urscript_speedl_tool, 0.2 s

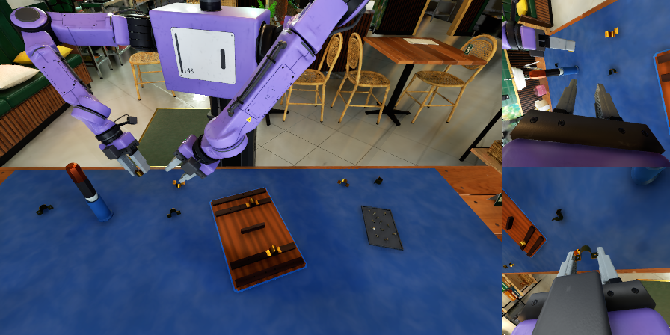R -351 519 549, 38 92 -10, -90 39 17, 41. L -189 432 451, -68 71 19, 68 71 -19, 36. Base. Camera 634, 1 68 74, 100 -2 0

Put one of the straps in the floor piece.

speedl(in_tool([0.050, -0.102, 0.007, 0.27, 0.09, -1.10]), a=5) # right
rq_move(170) # right
speedl(in_tool([0.000, 0.000, 0.000, 0.00, 0.00, 0.00]), a=5) # left
rq_move(158) # left
set_base([0.000, 0.000, 0.00])
